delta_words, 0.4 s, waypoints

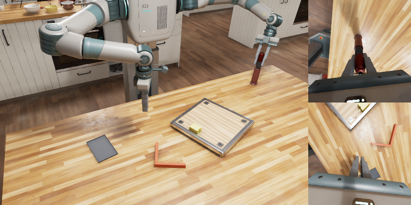R -42 652 865, 0 100 0, -9 0 -100, 8. L 650 667 1344, -23 92 -31, 82 1 -57, 32. Camera 820, 0 58 81, 100 0 0

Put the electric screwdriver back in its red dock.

R right 1 open 1 L right 1 down 1 near 1 cw 1 tipright 1 open 24
